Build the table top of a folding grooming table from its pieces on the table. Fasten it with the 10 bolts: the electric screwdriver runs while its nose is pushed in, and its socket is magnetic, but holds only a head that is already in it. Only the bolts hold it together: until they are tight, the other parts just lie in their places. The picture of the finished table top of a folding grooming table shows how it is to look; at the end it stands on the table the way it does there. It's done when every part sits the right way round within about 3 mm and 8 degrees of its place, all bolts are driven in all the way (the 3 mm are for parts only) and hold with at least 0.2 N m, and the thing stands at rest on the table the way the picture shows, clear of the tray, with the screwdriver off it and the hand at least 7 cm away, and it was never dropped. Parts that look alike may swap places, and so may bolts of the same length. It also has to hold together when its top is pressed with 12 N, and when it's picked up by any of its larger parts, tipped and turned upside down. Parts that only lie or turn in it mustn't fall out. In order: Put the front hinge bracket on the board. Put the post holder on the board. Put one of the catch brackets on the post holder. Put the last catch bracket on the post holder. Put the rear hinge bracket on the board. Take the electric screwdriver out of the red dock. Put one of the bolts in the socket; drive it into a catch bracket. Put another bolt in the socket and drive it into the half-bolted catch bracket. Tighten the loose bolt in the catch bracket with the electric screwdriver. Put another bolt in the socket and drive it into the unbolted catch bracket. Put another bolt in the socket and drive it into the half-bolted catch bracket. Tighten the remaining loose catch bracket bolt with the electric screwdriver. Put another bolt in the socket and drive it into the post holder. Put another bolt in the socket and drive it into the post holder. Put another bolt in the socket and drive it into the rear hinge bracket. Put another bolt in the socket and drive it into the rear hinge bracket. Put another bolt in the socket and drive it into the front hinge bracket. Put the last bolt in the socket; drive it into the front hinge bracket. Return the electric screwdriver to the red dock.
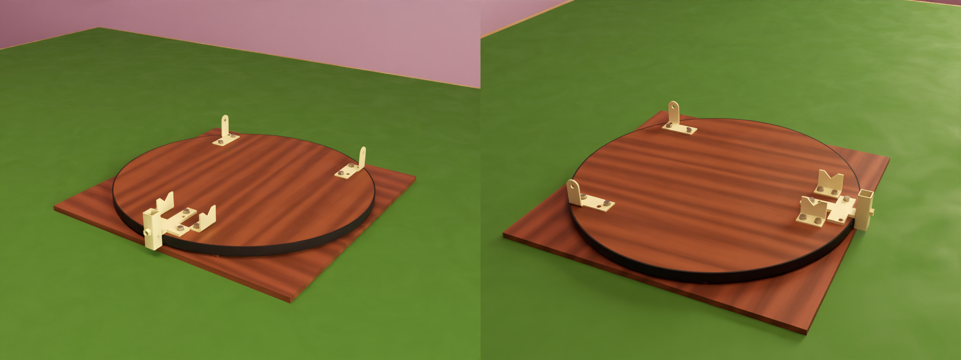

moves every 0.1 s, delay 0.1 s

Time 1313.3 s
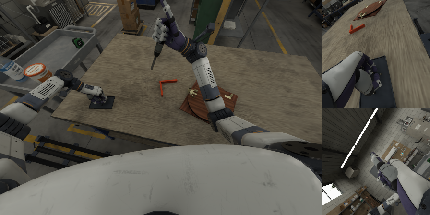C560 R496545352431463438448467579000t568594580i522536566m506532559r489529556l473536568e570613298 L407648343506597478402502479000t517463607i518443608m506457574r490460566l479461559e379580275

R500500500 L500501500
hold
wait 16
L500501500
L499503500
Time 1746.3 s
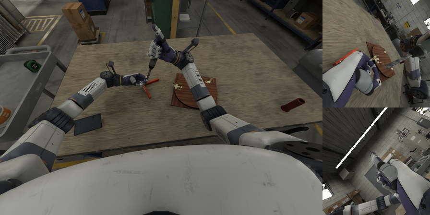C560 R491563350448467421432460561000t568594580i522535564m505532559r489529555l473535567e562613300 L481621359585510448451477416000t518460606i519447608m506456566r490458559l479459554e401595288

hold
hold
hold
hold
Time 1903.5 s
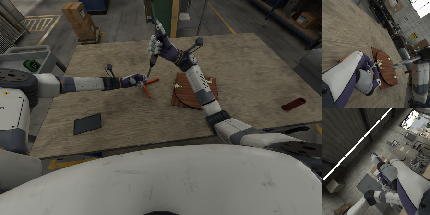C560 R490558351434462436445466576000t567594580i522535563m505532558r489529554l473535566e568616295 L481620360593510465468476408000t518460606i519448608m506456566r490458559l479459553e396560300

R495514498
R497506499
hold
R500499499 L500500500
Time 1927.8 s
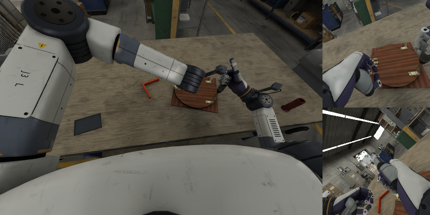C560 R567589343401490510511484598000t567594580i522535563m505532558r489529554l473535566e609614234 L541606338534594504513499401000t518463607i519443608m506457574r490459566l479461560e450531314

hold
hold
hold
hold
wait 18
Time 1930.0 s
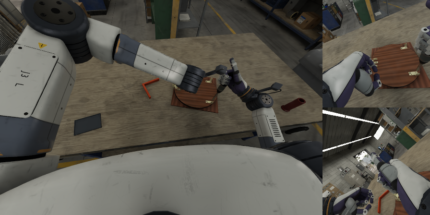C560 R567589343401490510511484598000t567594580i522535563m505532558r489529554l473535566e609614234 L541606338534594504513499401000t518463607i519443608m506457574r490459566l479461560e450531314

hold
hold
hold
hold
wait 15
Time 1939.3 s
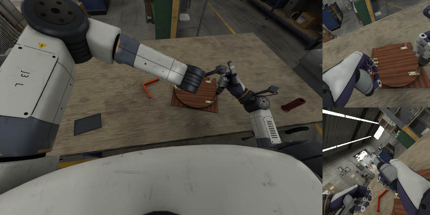C560 R566593342401490510511484598000t567594580i522535563m505532558r489529554l473535566e607615233 L541606338534594504513499401000t518463607i519443608m506457574r490459566l479461560e450531314

R500500500
hold
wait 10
R500500500
R499502500
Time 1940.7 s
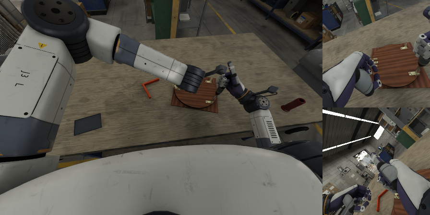C560 R566593342401490510511484598000t567594580i522535563m505532558r489529554l473535566e607616233 L541606338534594504513499401000t518463607i519443608m506457574r490459566l479461560e450531314

R500503500
hold
R500501499
hold
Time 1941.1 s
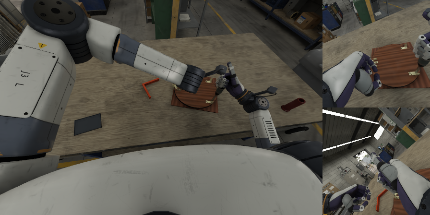C560 R566594343401490510511484598000t567594580i522535563m505532558r489529554l473535566e607616233 L541606338534594504513499401000t518463607i519443608m506457574r490459566l479461560e450531314

R500501500
L500500500
hold
hold
hold
R501501500
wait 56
R501503500
R500504500
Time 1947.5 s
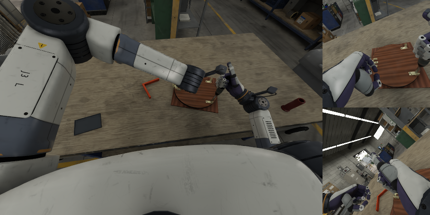C560 R566594342401490510511483598000t567594580i522535563m505532558r489529554l473535566e607616233 L541605338534594504513499401000t518463607i519443608m506457574r490459566l479461560e450531314

R500505500
R500505501
R501505501
hold
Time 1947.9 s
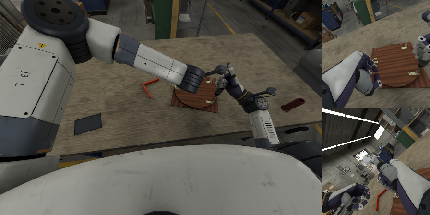C560 R566595343401491510511483598000t567594580i522535563m505532558r489529554l473535566e607616233 L541605338534594504513499401000t518463607i519443608m506457574r490459566l479461560e450531315

hold
hold
hold
R501504501
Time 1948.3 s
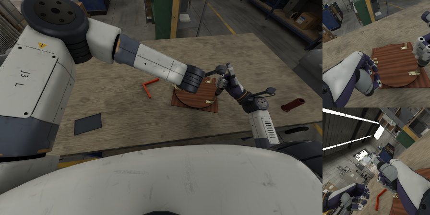C560 R566595343401491510511483598000t567594580i522535563m505532558r489529554l473535566e607616233 L541605338534594504513499401000t518463607i519443608m506457574r490459566l479461560e450531315

R501504500
R501504500
hold
hold
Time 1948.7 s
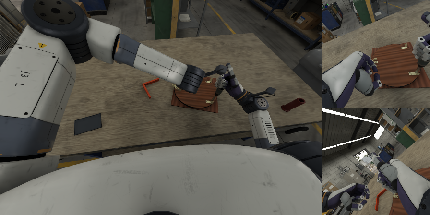C560 R566595342401491510511483598000t567594580i522535563m505532558r489529554l473535566e606616233 L541605338534594504513499401000t518463607i519443608m506457574r490459566l479461560e450531315

R501504501
hold
hold
R502504500
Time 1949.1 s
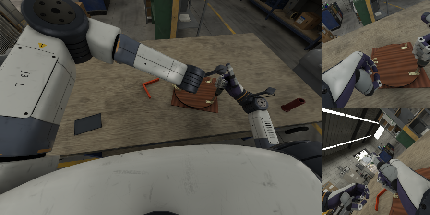C560 R566595343401491509511483598000t567594580i522535563m505532558r489529554l473535566e606616233 L541605338534594504513499401000t518463607i519443608m506457574r490459566l479461560e450531315

hold
R501505500
R501505501
hold
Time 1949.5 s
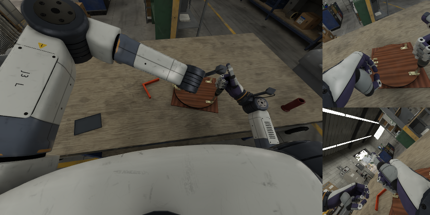C560 R566595342401491510511483598000t567594580i522535563m505532558r489529554l473535566e606616233 L541605338534594504513499401000t518463607i519443608m506457574r490459566l479461560e450531315

R502504501
hold
hold
hold
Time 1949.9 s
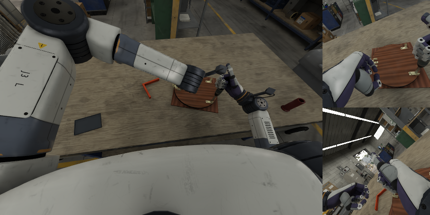C560 R566596343401491509511483598000t567594580i522535563m505532558r489529554l473535566e606616233 L541605338534594504513499401000t518463607i519443608m506457574r490459566l479461560e450531315

hold
R501504501
hold
hold
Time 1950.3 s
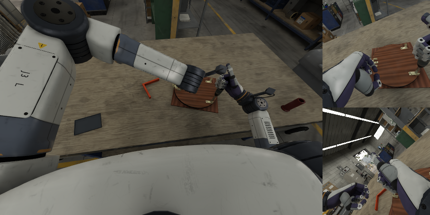C560 R566596343401491509511483598000t567594580i522535563m505532558r489529554l473535566e606616233 L541605338534594504513499401000t518463607i519443608m506457574r490459566l479461560e450531315

hold
hold
R501505500
hold
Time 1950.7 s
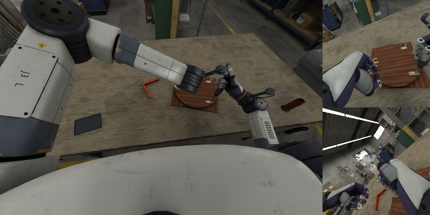C560 R566596343401491510511483598000t567594580i522535563m505532558r489529554l473535566e606616233 L541605338534594504513499401000t518463607i519443608m506457574r490459566l479461560e450531315

hold
R502504501r499502496
Rl500500497
hold
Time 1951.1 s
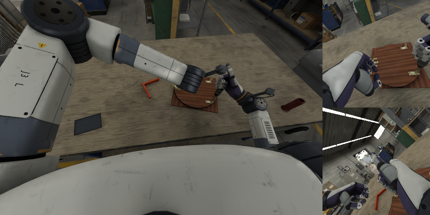C560 R566596342401491509511483598000t567594580i523535563m506532558r489528554l473535566e606616233 L541605338534594504513499401000t518463607i519443608m506457574r490459566l479461560e450531315

hold
hold
hold
hold
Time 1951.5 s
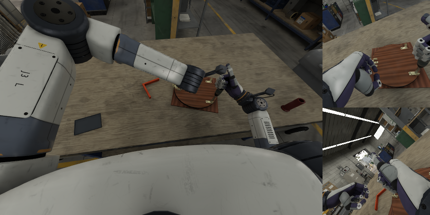C560 R566596343401491509511483598000t567594580i523535563m506532558r489528554l473535566e606617233 L541605338534594504513499401000t518463607i519443608m506457574r490459566l479461560e451531315

hold
hold
hold
R501503501
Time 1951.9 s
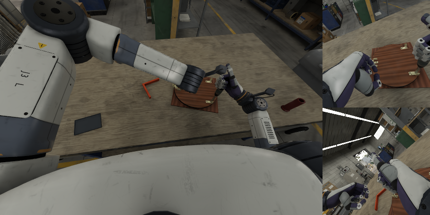C560 R566596343401491509511483598000t567594580i523535563m506532558r489528554l473535566e606617233 L541605338534594504513499401000t518463607i519443608m506457574r490459566l479461560e451531315

R501501501
R501500501
R501499500
hold
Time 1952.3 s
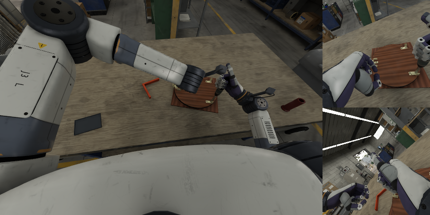C560 R566595343401491510511483598000t567594580i523535563m506532558r489528554l473535566e606616233 L541605338534594504513499401000t518463607i519443608m506457574r490459566l479461560e450531315

R501500500
hold
hold
hold
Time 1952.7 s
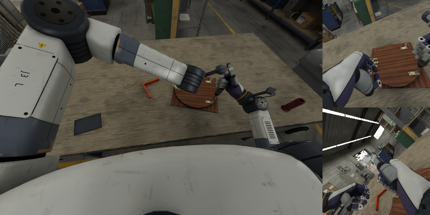C560 R566595342401490510511483598000t567594580i523535563m505532558r489528554l473535566e606616233 L541605338534594504513499401000t518463607i519443608m506457574r490459566l479461560e450531314

hold
hold
hold
hold
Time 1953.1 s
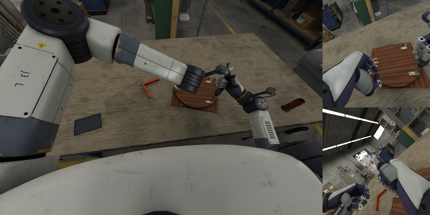C560 R566595342401490510511483598000t567594580i523535563m505532558r489528554l473535566e606616233 L541605338534594504513499401000t518463607i519443608m506457574r490459566l479461560e450531314

hold
hold
hold
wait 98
L492498501500500501500e490505501
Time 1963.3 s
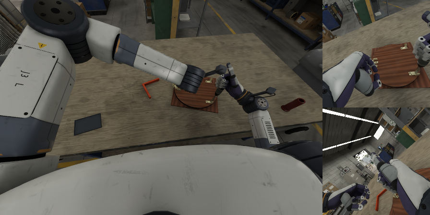C560 R566595343401490510511483598000t567594580i523535563m505532558r489528554l473535566e606616233 L541605338534594504513499401000t518463607i519443608m506457574r490459566l479461560e450531314

R500500500 L479495501500500502500e475509502
R500497500 L464492503500500503500
R499495501 L453491503500500503500
R500487500 L448489503499500504500e454485492
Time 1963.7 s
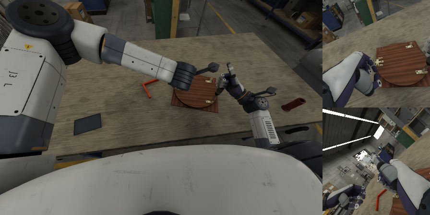C560 R566594342401490510511484598000t567594580i522535563m505532558r489528554l473535566e606616233 L533603338531595504513500401000t518463607i519443608m506457574r490459566l479461560e442532315

R500475499 L447488502499500504500
R501464499e520484503 L447488502499500504500e454484485
R500455499 L447489503499500505500
R500449500 L446488504499500505500
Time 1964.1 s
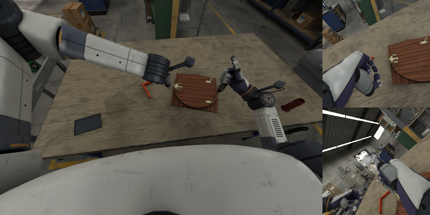C560 R566584343401490510511484598000t567594580i522535563m505532558r488528554l473535566e610613234 L509599340526597503513500401000t518463607i519443608m506457574r490459566l479461560e423527311

R500449499e526475508 L446488502499500504500e455488476
R500453499 L446488502500500504500
R500458499 L446488502500500505500
R499465500 L446488503499500505500e459492467
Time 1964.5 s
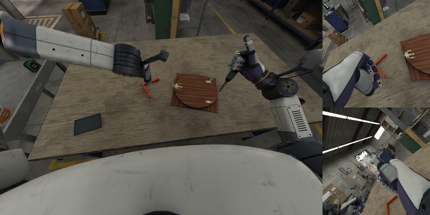C560 R566564342401490510511484598000t567594580i522535563m505532558r488528554l473535566e621604237 L486594341520598503513500401000t518463607i519443608m506457574r490459566l479461560e404522301

R499472501l500501497 L445488504499500505500
R499482500 L447487504499500504500
R500491500 L448486503499500504500e468498464
L447486503499500505500
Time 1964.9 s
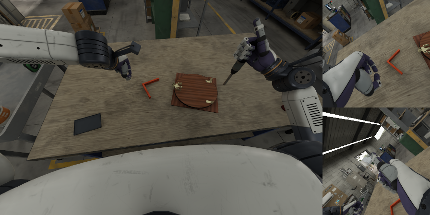C560 R566554342401490510511484598000t567594580i522535563m505532558r488528554l473535566e626597240 L464588342514599501513499401000t518463607i519443608m506457574r490459566l479461560e387520287

L447487503500500505500
L446489502500500504500e474506463
L444490502499500504500
L445489502499500504500
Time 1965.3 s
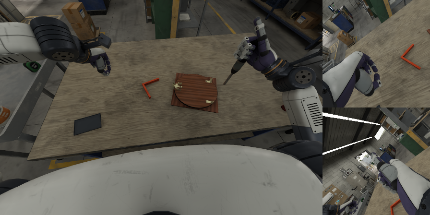C560 R566554342401490510511484598000t567594580i522535563m505532558r488528554l473535566e626597240 L442583344508600501512500401000t518463607i519443608m506457574r490459566l479461560e375521272

L449489504499500505500
L454489505500500504500
L462491503500500503500e492504480
L469492501500500503500
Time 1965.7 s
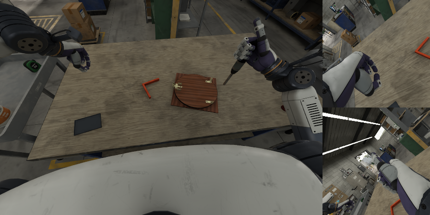C560 R566554342401490510511484598000t567594580i522535563m505532558r488528554l473535566e626597240 L422579345503600500512499401000t518463607i519443608m506457574r490459566l479461560e368526259

L475494500
L484496500500500502500
L492498501
hold
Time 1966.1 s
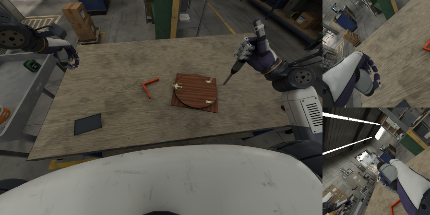C560 R566554342401490510511484598000t567594580i522535563m505532558r488528554l473535566e626597240 L413577346500600500512500401000t518463607i519443608m506457574r490459566l479461560e365527254

hold
hold
hold
hold
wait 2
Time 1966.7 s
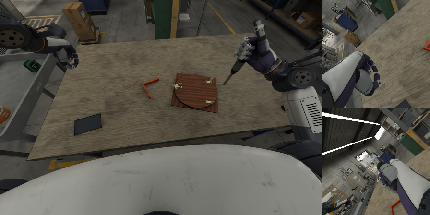C560 R566554342401490510511484598000t567594580i522535563m505532558r488528554l473535566e626597240 L413577346500600500512500401000t518463607i519443608m506457574r490459566l479461560e365527254

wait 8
B500497498
B500489493
B500478485
B500465476
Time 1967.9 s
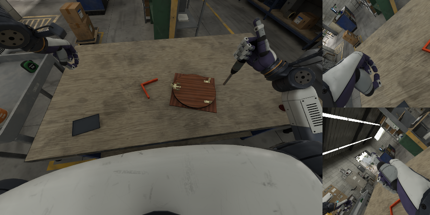C560 R566554342401490510511483598000t567594580i522535563m505532558r488528554l473535566e626597241 L413578346500600500512500401000t518463607i519443608m506457574r490459566l479461560e365527253

B501454469
B502446464
B504440459
B506436456
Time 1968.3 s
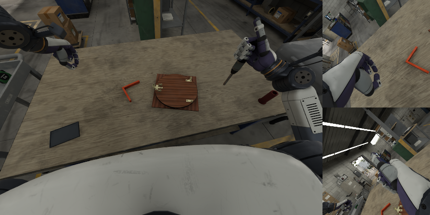C560 R566554342401490510511484598000t567594580i522535563m505532558r488528554l473535566e623597241 L413577346500600500512500401000t518463607i519443608m506457574r490459566l479461560e362527251

B508434455
B511436457
B512440458
B512446462
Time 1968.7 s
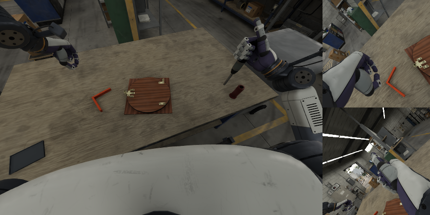C560 R566554342401490510511484598000t567594580i522535563m505532558r488528554l473535566e622597240 L412577346499600499512500401000t518463607i519443608m506457574r490459566l479461560e361527251

B512454467
B511463474
B509473481
B505485489
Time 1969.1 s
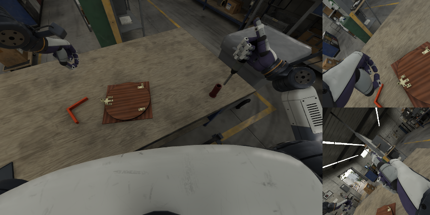C560 R566554342401490510511484598000t567594580i522535563m505532558r488528554l473535566e624597240 L412577346499600499512499401000t518463607i519443608m506457574r490459566l479461560e363527252

hold
hold
hold
hold
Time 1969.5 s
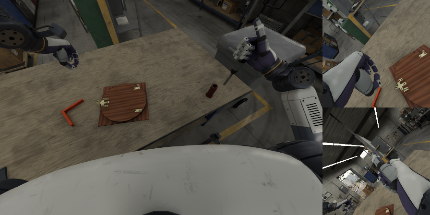C560 R566554343401490510511483598000t567594580i522535563m505532558r488528554l473535566e626597240 L413577346500600500512500401000t518463607i519443608m506457574r490459566l479461560e366527254

hold
hold
hold
hold
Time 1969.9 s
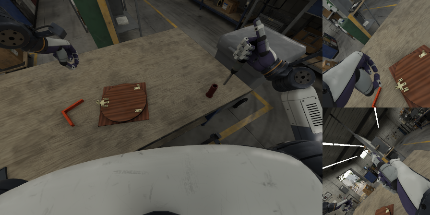C560 R566554342401490510511484598000t567594580i522535563m505532558r488528554l473535566e626597240 L413577346500600500512500401000t518463607i519443608m506457574r490459566l479461560e365527254

hold
hold
hold
hold
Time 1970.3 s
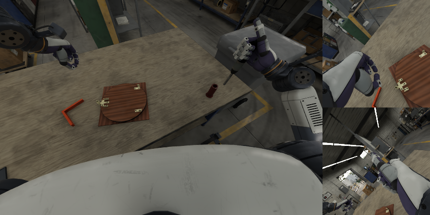C560 R566554342401490510511484598000t567594580i522535563m505532558r488528554l473535566e626597240 L413577346500600500512500401000t518463607i519443608m506457574r490459566l479461560e365527254

hold
hold
hold
R501500503
R502503512
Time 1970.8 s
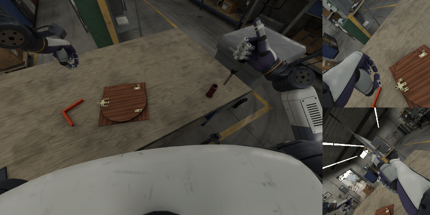C560 R566554343401490510511484598000t567594580i522535563m505532558r488528554l473535566e626597240 L413577346500600500512500401000t518463607i519443608m506457574r490459566l479461560e365527254

R504506523
R506509533
R508513536
R507517531
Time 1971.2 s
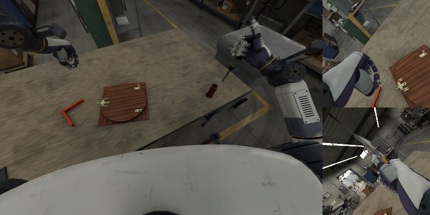C560 R568557353401489509511483598000t567594580i522535563m505532558r488528554l473535566e625598247 L413577346500600500512500401000t518463607i519443608m506457574r490459566l479461560e365527254

R505520522
R502522511
R500521503e493509498
R499517500
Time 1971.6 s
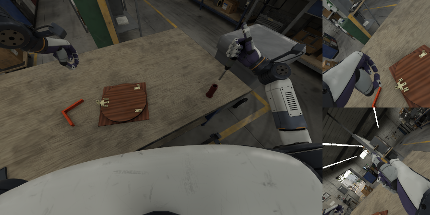C560 R570566361401489509511483598000t567594580i522535563m505532558r488528554l473535566e621602255 L413577346500600500512500401000t518463607i519443608m506457574r490459566l479461560e365527254

R500512500
R500507500
hold
hold
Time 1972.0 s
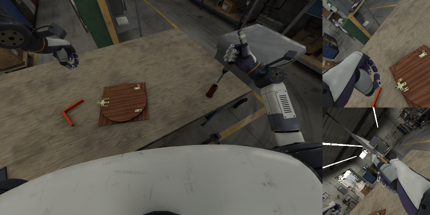C560 R570570361401489510511484598000t567594580i522535563m505532558r488528554l473535566e619605254 L413577346500600500512500401000t518463607i519443608m506457574r490459566l479461560e365527254

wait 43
R500501500
R500510500
R500519500
R499525500
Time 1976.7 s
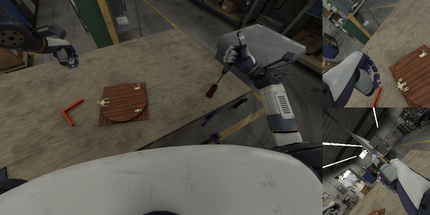C560 R570573361401490510511484598000t567594580i522535563m505532558r488528554l473535566e619606254 L413577346500600500512500401000t518463607i519443608m506457574r490459566l479461560e365527254

R499525500e490510495
R499525500
R500524500
R500525500
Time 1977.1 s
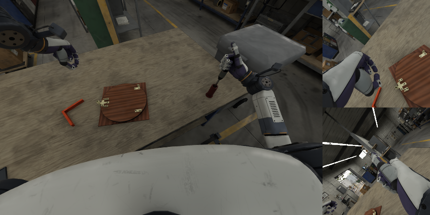C560 R570584361401489510511484598000t567594580i522535563m505532558r488528554l473535566e614610252 L413577346500600500512500401000t518463607i519443608m506457574r490459566l479461560e365527254

R501524500
R500520500e494506499
R501515501
R500508500
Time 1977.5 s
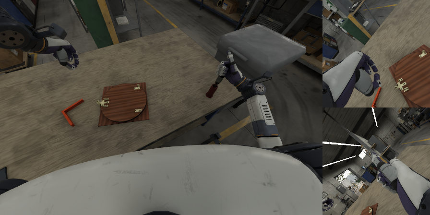C560 R570593361401489510511484598000t567594580i522535563m505532558r488528554l473535566e609614252 L413577346500600500512500401000t518463607i519443608m506457574r490459566l479461560e365527254

hold
hold
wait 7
R500500500
R500503499
